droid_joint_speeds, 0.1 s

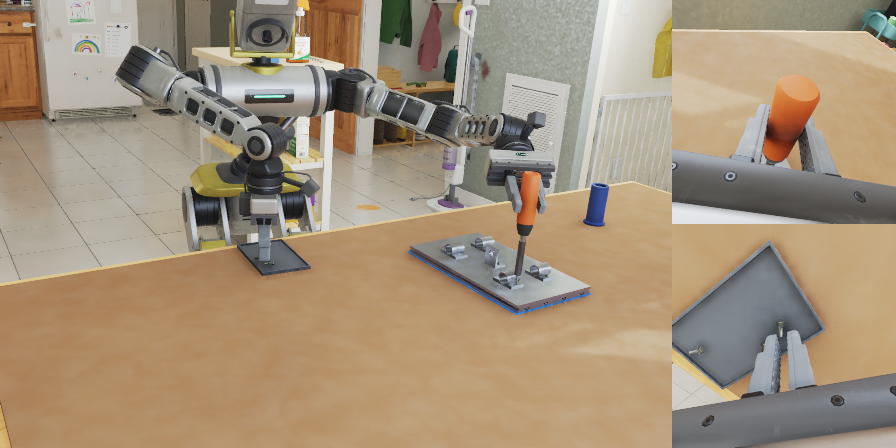R joints 110 19 -125 74 -63 69 -29, 530 -121 788, 0 0 -100, 96 -28 0, 9. L joints 78 33 -58 49 81 -36 -16, 768 273 931, 86 -31 -39, -34 -94 0, 30. Torso joints 250. Base. Camera 1709 -435 1285, -88 34 -34, 34 94 4

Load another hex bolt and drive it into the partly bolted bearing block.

[0.00, 0.00, 0.00, 0.01, 0.00, 0.00, 0.00, 0.91, -0.02, 0.01, 0.00, 0.02, -0.01, 0.01, 0.02, 0.82, 0.000, 0.000, 0.000, 0.00]
